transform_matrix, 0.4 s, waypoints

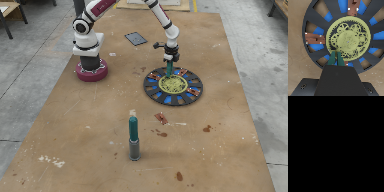R 423 -11 793, 1 0 -100, -45 -89 -1, 7. Camera 385 -996 1563, -7 72 -69, 100 10 0
matrix: 0.894 -0.447 0.010 0.423 -0.447 -0.894 0.003 -0.011 0.008 -0.007 -1.000 0.793; gripper: 0.007

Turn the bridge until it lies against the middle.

matrix: 0.852 -0.524 0.000 0.423 -0.524 -0.852 0.000 -0.009 0.000 0.000 -1.000 0.793; gripper: 0.005
